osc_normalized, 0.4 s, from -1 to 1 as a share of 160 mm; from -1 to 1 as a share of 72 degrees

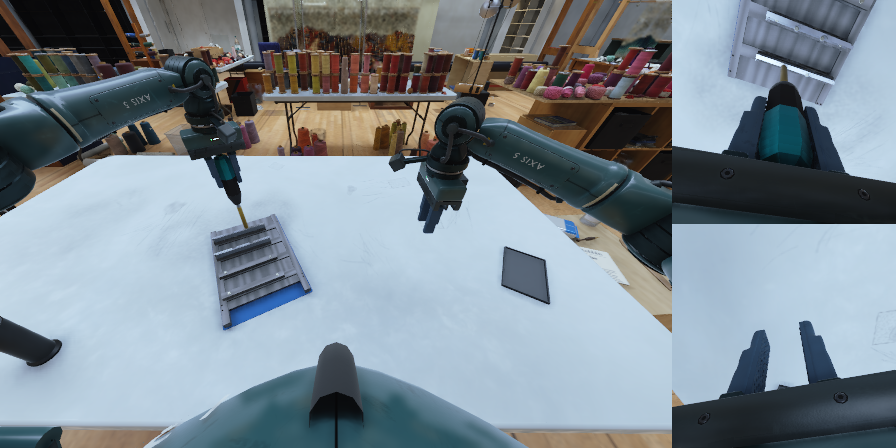R 481 -197 156, -1 -1 -100, 100 0 -1, 30. L 587 260 199, 1 0 -100, -54 84 0, 33. Base. Head 0 42. Camera 113 0 481, 74 0 -67, 0 -100 0

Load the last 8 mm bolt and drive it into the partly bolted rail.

[0.000, 0.000, 0.000, 0.000, 0.000, 0.000, 0.46, 0.016, -0.006, -0.002, 0.000, 0.000, 0.000, 0.99, 0.000, 0.000, 0.000, 0.000, 0.000]
